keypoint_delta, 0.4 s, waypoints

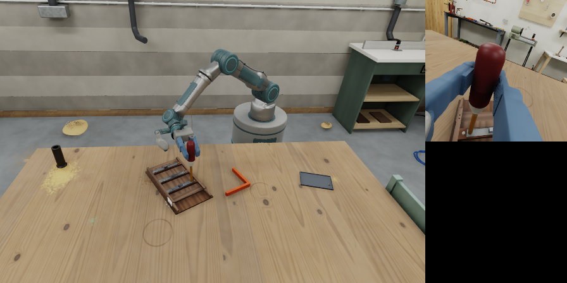R -79 702 920, 36 15 -92, -93 1 -36, 32. Base. Camera 1654, 2 56 82, 100 -3 0

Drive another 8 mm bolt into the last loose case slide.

R500499500492501497508501503
